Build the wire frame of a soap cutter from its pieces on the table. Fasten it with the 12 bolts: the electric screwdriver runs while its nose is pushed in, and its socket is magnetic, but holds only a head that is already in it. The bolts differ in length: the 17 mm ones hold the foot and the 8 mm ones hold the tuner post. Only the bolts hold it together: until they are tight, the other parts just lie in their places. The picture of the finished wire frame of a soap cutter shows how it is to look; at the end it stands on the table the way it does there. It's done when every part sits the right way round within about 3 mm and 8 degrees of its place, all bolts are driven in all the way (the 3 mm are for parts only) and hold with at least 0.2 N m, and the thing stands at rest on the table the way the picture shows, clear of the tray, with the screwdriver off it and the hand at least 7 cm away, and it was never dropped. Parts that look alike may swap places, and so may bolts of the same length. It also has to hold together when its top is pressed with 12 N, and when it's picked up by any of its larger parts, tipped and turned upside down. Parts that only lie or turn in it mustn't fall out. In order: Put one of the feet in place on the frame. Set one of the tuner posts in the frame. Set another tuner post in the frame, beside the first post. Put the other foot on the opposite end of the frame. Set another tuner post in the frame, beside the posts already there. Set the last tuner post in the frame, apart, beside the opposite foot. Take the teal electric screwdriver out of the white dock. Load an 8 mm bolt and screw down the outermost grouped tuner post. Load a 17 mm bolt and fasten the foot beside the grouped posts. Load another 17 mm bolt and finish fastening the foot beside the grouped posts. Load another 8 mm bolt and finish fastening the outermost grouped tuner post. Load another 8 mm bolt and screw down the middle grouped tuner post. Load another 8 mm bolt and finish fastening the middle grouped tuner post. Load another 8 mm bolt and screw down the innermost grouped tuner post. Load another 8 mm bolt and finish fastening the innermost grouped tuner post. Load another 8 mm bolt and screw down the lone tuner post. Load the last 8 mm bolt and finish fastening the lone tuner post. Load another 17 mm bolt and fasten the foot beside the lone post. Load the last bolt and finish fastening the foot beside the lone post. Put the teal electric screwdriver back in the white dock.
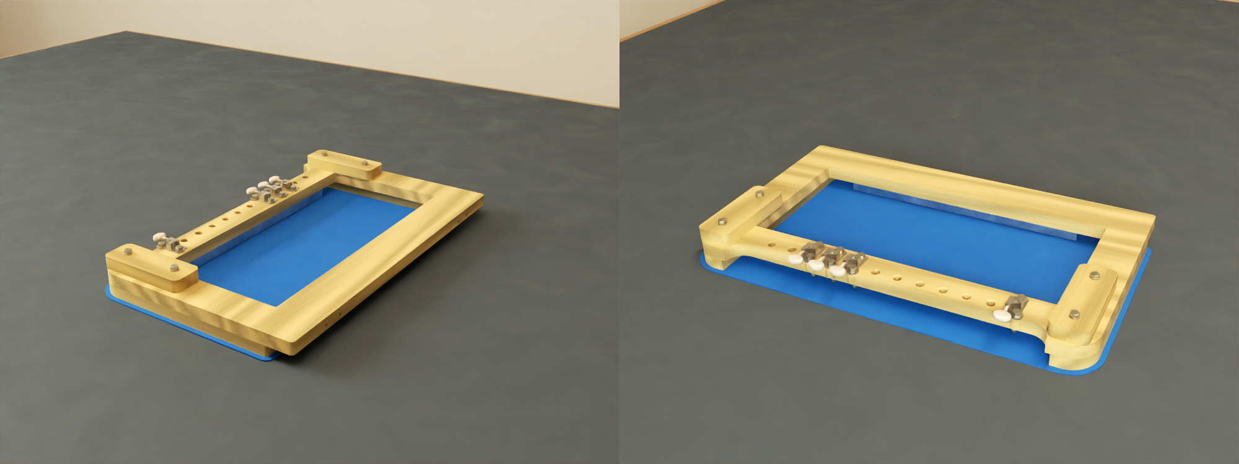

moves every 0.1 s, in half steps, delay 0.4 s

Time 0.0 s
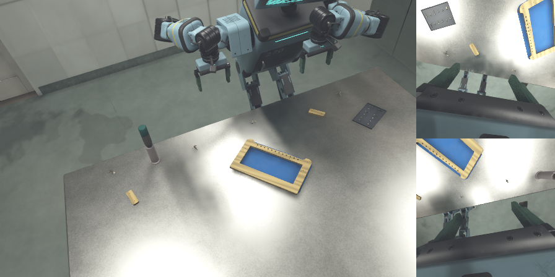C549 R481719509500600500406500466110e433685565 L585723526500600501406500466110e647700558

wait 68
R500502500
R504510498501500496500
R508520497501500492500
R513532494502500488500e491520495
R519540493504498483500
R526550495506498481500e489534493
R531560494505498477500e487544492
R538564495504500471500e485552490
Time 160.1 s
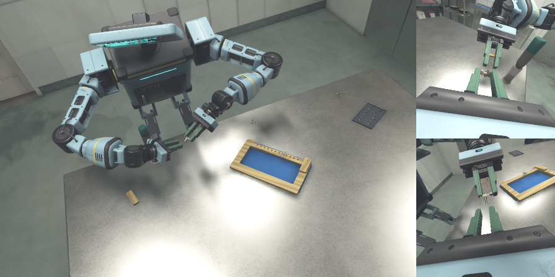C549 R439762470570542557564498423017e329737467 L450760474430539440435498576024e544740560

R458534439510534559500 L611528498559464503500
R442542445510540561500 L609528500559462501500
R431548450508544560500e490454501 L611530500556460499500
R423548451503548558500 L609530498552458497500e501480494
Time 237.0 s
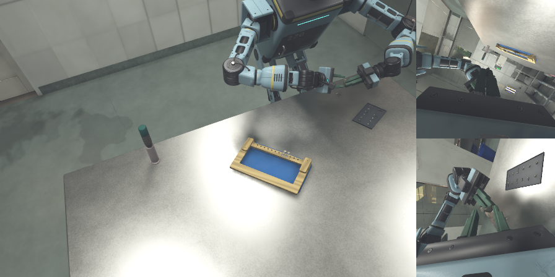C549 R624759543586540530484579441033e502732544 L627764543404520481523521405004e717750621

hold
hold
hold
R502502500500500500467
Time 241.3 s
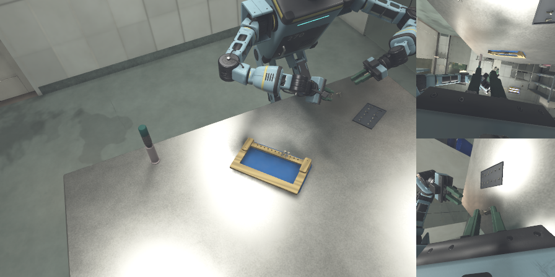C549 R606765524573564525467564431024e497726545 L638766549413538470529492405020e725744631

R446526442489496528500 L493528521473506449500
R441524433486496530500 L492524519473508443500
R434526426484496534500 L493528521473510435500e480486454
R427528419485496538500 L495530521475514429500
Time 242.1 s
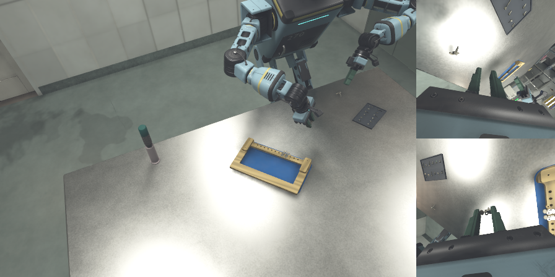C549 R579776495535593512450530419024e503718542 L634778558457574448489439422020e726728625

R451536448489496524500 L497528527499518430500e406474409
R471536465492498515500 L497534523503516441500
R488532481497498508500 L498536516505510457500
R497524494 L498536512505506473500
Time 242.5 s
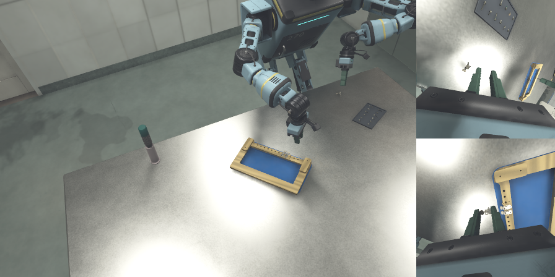C549 R564781478509600504448508415024e514717539 L633783564491582444449447432020e715724609

R500514498 L499532508
R500506500498500500500 L501522504e489508495
L500512500500500500500
hold
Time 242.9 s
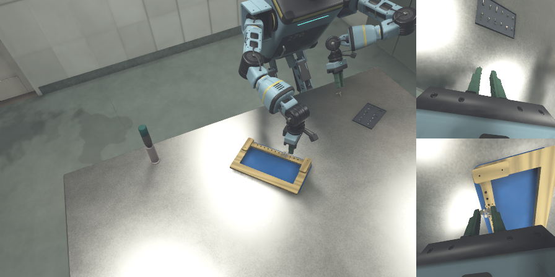C549 R558788471499600501449500414024e520720537 L633790568517581444427473438020e697722593

L500502500
hold
hold
hold
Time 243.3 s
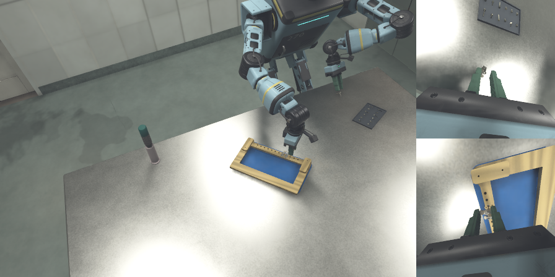C549 R558789471498600500450499414024e521721537 L632795568519581444425475438020e694724591

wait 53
R500502500500502500500 L500502500
R500506500 L500504500
R500510500500502500500 L500508500500498500500
R500512500500504500500 L500512500500496500500
R500510500 L500516500
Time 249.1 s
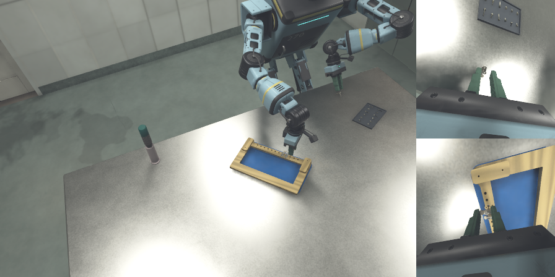C549 R558790471499600500449499414024e521721537 L633795568519581444425475438020e694724591

R500510500498502500500 L500518500500496500500
R500510500e498496500 L500514500
R498510502 L500508500500498500500
R500508500 L500504500
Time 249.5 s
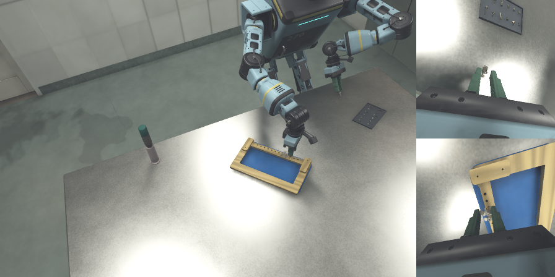C549 R558792471499600500447499415024e521722537 L633797568520581445426475437020e693726591

R498508500
R498508500 L500502500
hold
R500504500
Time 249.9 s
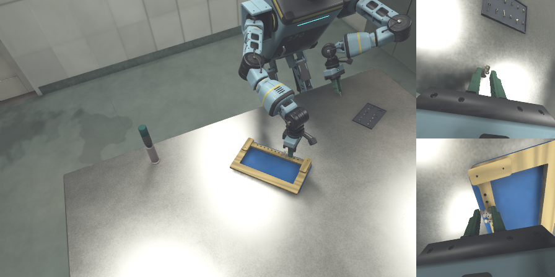C549 R558794472498600499447498415024e521722537 L633799568521581445428475436020e693728591

hold
hold
hold
hold
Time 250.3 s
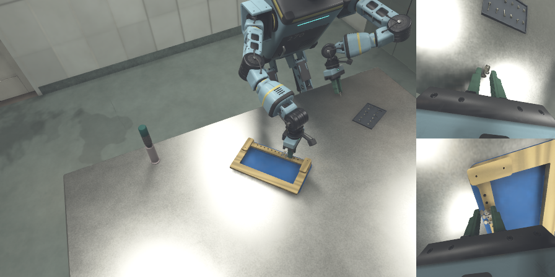C549 R558795472499600499447498415024e520723537 L632800568521581445427475436020e693729591

hold
hold
hold
hold
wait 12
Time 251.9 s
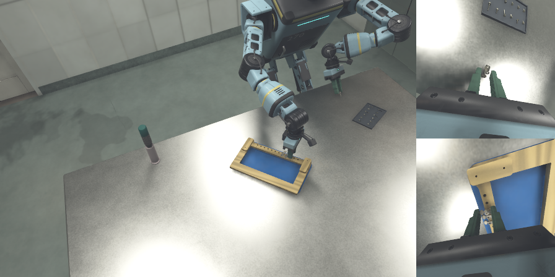C549 R558795472498600499447498415024e521723537 L633800568521581445427475436020e693729591

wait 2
L500500500500500500480
hold
R500504500
R500506500
R500508500
R500508500
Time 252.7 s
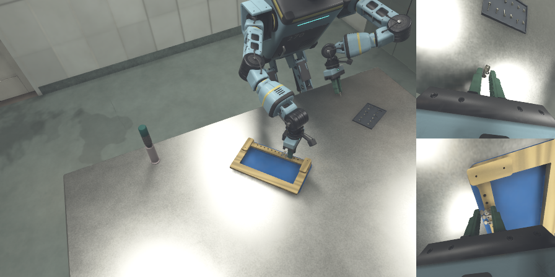C549 R558795472498600499447498415024e521723537 L632800568521581445427475436011e693729591

R500506500
R500504500
hold
R500502500
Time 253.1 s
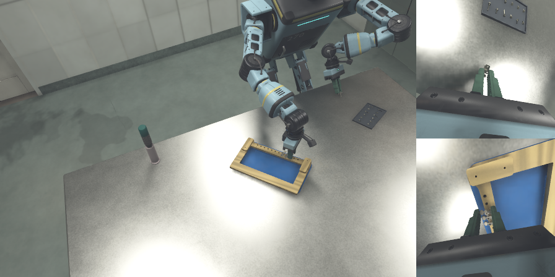C549 R558797472498600499447498415024e521724537 L632799568521581445427475436009e693729591

hold
R500502500
hold
hold
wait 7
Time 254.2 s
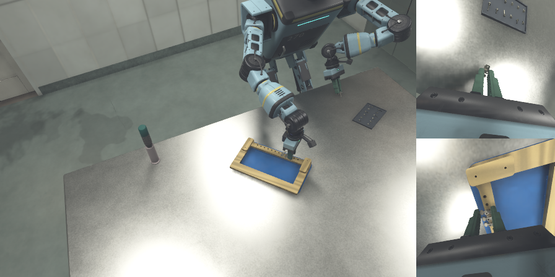C549 R558797472498600499447498415024e521724537 L632799568521581445427475436009e693729591

hold
hold
hold
hold
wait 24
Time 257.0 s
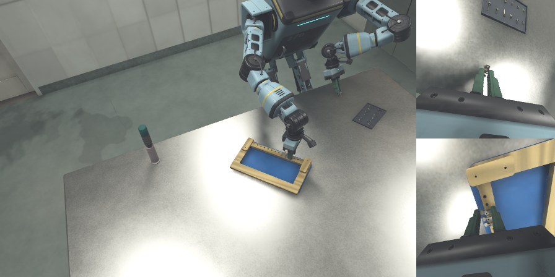C549 R558797472498600499447498415024e521724537 L632799568521581445427475436009e693729591

hold
hold
hold
hold
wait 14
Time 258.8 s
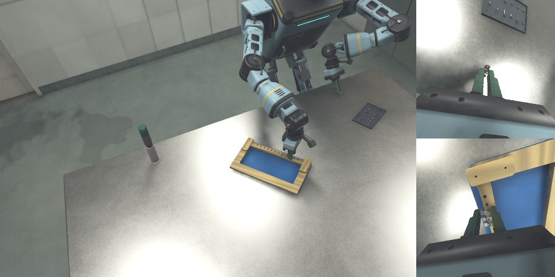C549 R558797472498600499447498415024e521724537 L632799568521581445427475436009e693729591

R500502500500500500514
R500502500500500500507
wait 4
R500500500 L500498500
R500496500 L500494500
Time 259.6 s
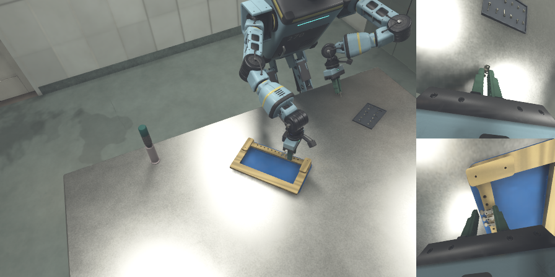C549 R558797472498600499447498415031e521724537 L632799568521581445427475436009e693729591

R500486500 L500484500
R500470500 L500472500e502476500
R500458500 L500462500
R500452500 L500458500
R498458500 L500462502
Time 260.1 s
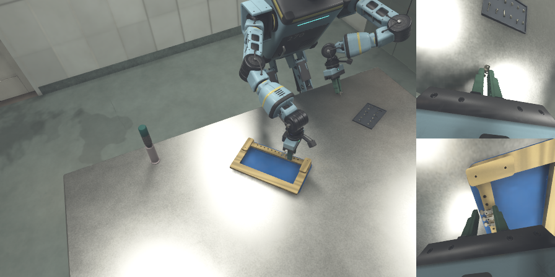C549 R558797472498600499447498415031e521724537 L633799568521581445427475436009e693728591

R500466498 L500468500
R500480500 L500478498
R500490500
hold
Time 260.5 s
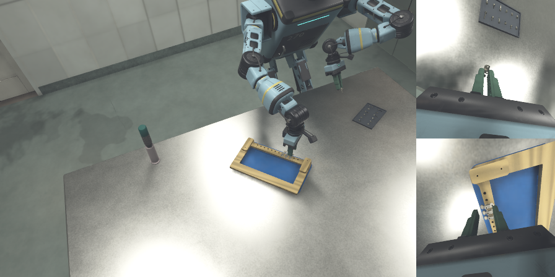C549 R558789472498600499447498415031e520720537 L633792569521581445427475436009e694723591

hold
hold
hold
hold
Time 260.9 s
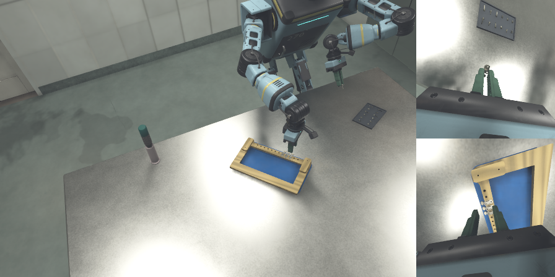C549 R558784472498600499447498415031e519718538 L633787569521581445427475436009e694721591

hold
B500499500
B500497500
B499494500
B499491500
B499489500
B499487500
B499484500
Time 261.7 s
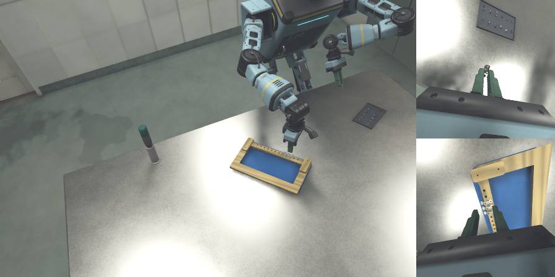C549 R557784471498600499447498415031e518718537 L632787568521581445427475436009e693721591

B498482500
B498480500
B498477500
B498475500
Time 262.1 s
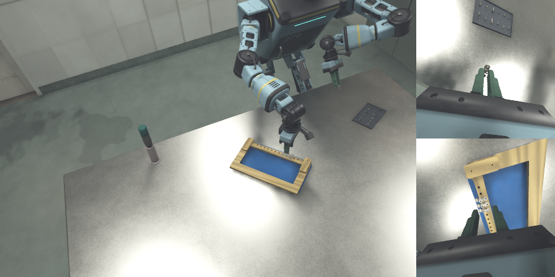C549 R552784470498600499447498415031e512718536 L627787567521581445427475436009e688721589

R500502498 B498473500
B497472500
B497470500
B497468500
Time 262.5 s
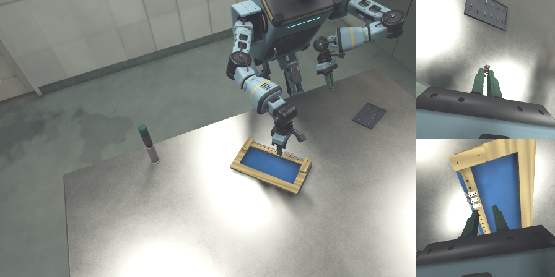C549 R545784468498600499447498415031e506718534 L619787565521581445427475436009e681721588

B497466500
B497465500
B497464500
B497463500
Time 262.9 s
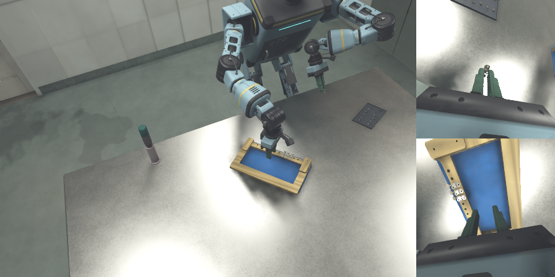C549 R533784465498600499447498415031e494718531 L608787562521581445427475436009e670721585

B496462500
B496461500
B496460500
B497460500
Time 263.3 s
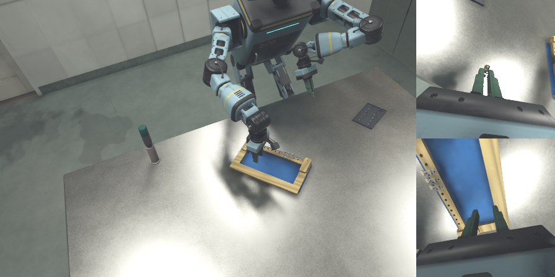C549 R516784460498600499447498415031e476718526 L591787557521581445427475436009e651721580

B497460500
B496460500
B496459500
B496459500
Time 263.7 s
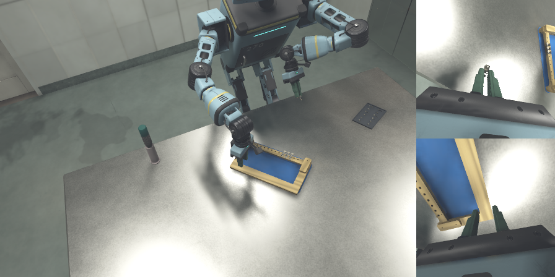C549 R500784456498600499447498415031e459718521 L575787553521581445427475436009e634721575

B496460500
B496460500
B497461500
B497462500
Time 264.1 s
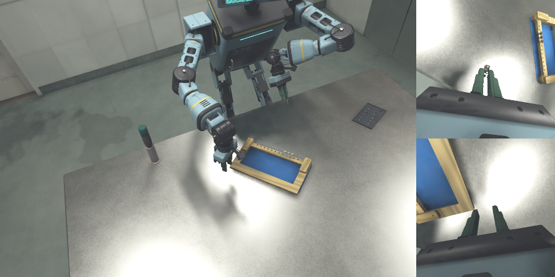C549 R483784451498600499447498415031e442718517 L558787549521581445427475436009e618721571

B497463500
B497463500
B497465500
B496466500
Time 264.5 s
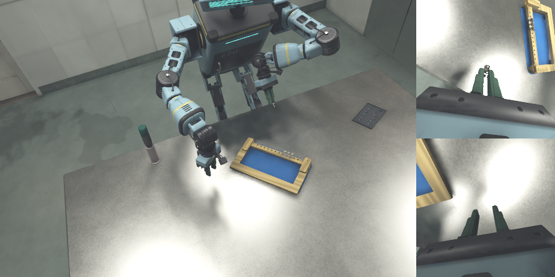C549 R466784447498600499447498415031e426718512 L541787544521581445427475436009e601721566

B497468500
B497470500
B497471500
B498473500
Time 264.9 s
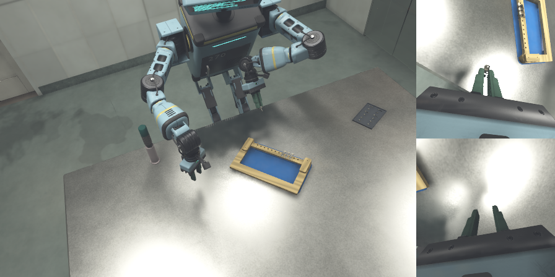C549 R453784443498600499447498415031e415718509 L528787540521581445427475436009e590721563

B498475500
B498477500
B498479500
B498482500
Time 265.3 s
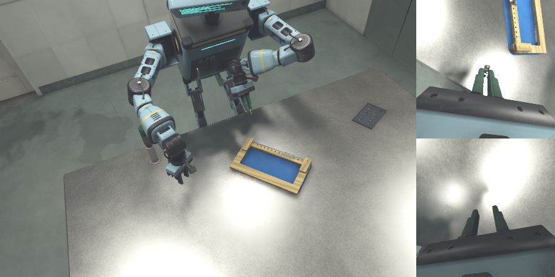C549 R440784440498600499447498415031e402718506 L515787537521581445427475436009e577721560

B498484500
B499487500
B499489500
B499491500
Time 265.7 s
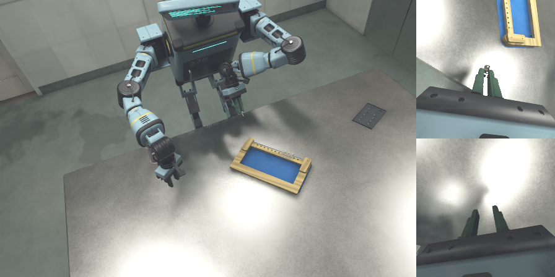C549 R430784437498600499447498415031e392718503 L505787534521581445427475436009e567721557

B500494500
B500496500
hold
hold
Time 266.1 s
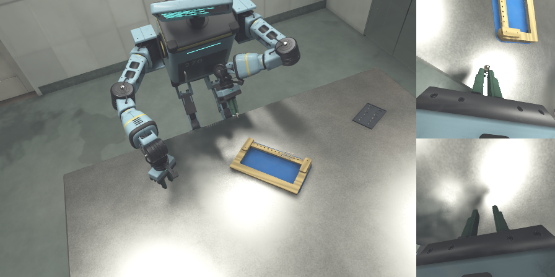C549 R424784436498600499447498415031e385718502 L499787533521581445427475436009e560721555

hold
hold
hold
hold
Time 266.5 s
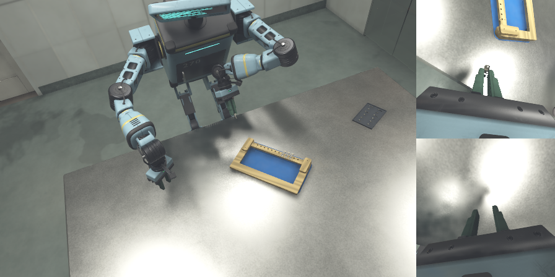C549 R423784435498600499447498415031e384718501 L498787532521581445427475436009e560721555

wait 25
L503500496504504498500
L506498487509510495500
L517498472521520491500
L527498456533532488500
